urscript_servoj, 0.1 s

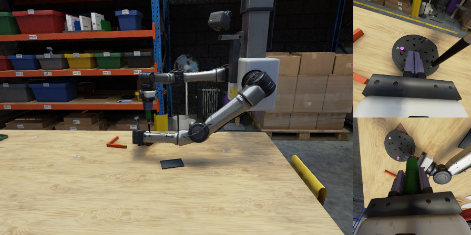R joints 85 11 -79 72 81 -97 30, 606 -11 240, 3 1 -100, -50 87 -1, 30. L joints 48 2 -27 43 92 -73 93, 651 -15 63, 0 -94 -33, -100 0 -1, 1. Torso joints 294. Base. Camera 512 1269 583, -6 -95 -31, -100 7 -3
servoj([1.4906, 0.1961, -1.3744, 1.2650, 1.4182, -1.6956, 0.5240]) # right
rq_move(174) # right
servoj([0.8378, 0.0317, -0.4783, 0.7570, 1.6005, -1.2782, 1.6225]) # left
rq_move(253) # left
set_torso([0.294])
set_base([0.000, 0.000, 0.0000])

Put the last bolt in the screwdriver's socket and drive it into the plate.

servoj([1.4866, 0.1941, -1.3757, 1.2640, 1.4154, -1.6926, 0.5248]) # right
rq_move(254) # right
servoj([0.8316, 0.0331, -0.4832, 0.7584, 1.5936, -1.2766, 1.6260]) # left
rq_move(240) # left
